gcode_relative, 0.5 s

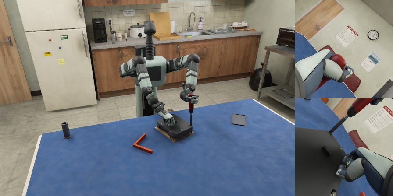R 644 -36 826, 21 12 -97, 84 49 24, 1, tips 15 29 91, 16 49 92, 5 37 62, -8 34 55. L 698 66 1034, 67 -69 25, -69 -71 -11, 0, tips 19 -22 102, 17 -28 98, 4 -39 71, -9 -36 66. Base. Camera 1744 -461 1615, -87 22 -44, 26 97 -3

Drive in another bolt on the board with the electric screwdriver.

T1 G91 G1 X0.3 Y0.1 Z-0.2 A0.0 B0.0 C0.0 S1.1
T2 G91 G1 X-0.3 Y0.3 Z0.9 A-1.0 B0.2 C0.0 S0.5
